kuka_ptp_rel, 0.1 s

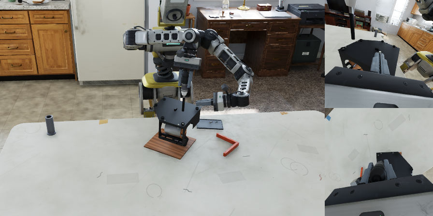R joints 111 5 -92 62 -91 98 -98, 557 -35 382, 29 -16 -94, -47 -88 0, 30. L joints 57 32 -56 67 -42 82 -86, 482 60 240, -29 -94 -20, -95 30 0, 2. Torso joints 421. Base. Camera 1886 -377 1037, -85 16 -49, 17 99 3

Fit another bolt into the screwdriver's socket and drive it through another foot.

R: PTP_REL {A1 0.96, A2 1.45, A3 1.22, A4 4.66, A5 1.24, A6 0.78, A7 1.26}
R: GRIP(0.0)
L: PTP_REL {A1 -0.09, A2 -0.12, A3 -0.06, A4 0.37, A5 -0.10, A6 -0.41, A7 0.20}
L: GRIP(0.3)
